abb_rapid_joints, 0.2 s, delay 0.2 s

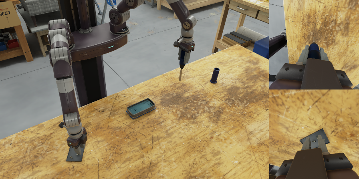R joints 17 82 -1 64 0 35 -55, 544 -331 810, -1 1 -100, 61 -79 -1, 28. L joints 26 43 -6 99 0 43 64, 462 384 1048, 1 0 -100, 100 0 1, 37. Torso joints 802. Base. Camera 1256 -453 1767, -65 41 -65, 53 85 0
T_ROB_R: MoveAbsJ [16.7,82.2,-0.9,63.5,0.1,35.2,-54.6], vmax, fine, tool0;
T_ROB_R: g_MoveTo 27.8;
T_ROB_L: MoveAbsJ [26.0,42.9,-5.6,99.5,0.3,42.9,63.7], vmax, fine, tool0;
T_ROB_L: g_MoveTo 37.3;
Set_torso [801.6];
Set_base [0.0,0.0,0.0];

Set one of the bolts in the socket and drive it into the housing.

T_ROB_R: MoveAbsJ [16.9,80.1,0.1,65.7,0.2,34.2,-37.7], vmax, fine, tool0;
T_ROB_R: g_MoveTo 26.0;
T_ROB_L: MoveAbsJ [26.0,42.8,-5.7,99.5,0.3,43.0,63.7], vmax, fine, tool0;
T_ROB_L: g_MoveTo 27.5;
Set_base [-0.1,-0.1,0.0];
